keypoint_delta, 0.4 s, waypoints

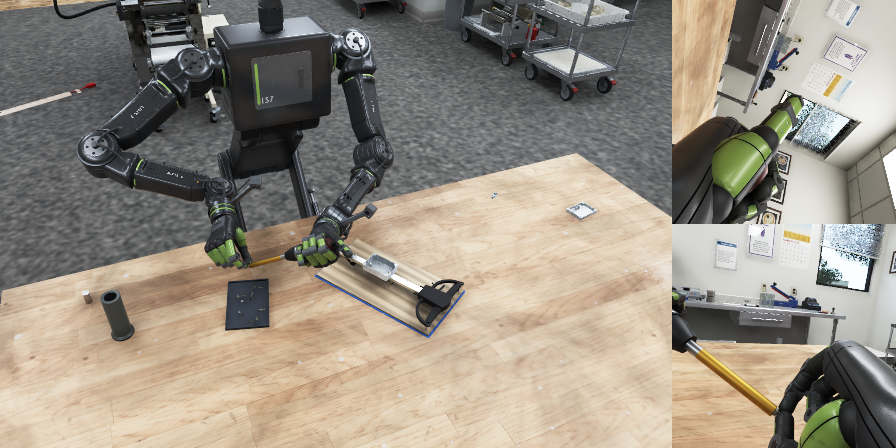R -187 797 847, 49 66 -57, -22 -53 -82, 0, tips 18 41 106, 19 53 107, 6 45 63, -10 43 56, -22 42 51. L -44 653 792, -40 -78 -48, -21 -43 88, 0, tips 68 -94 80, 22 -37 72, 5 -31 65, -11 -29 64, -29 -43 74. Base. Camera 907, 0 62 79, 100 -1 0

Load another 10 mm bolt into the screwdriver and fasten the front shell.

R496495486510511531511516528t500505497i501495497r500500500l500500500 L500499500500501500500501500t497498500i500500497m500498496r500498495l500500498 B500500500
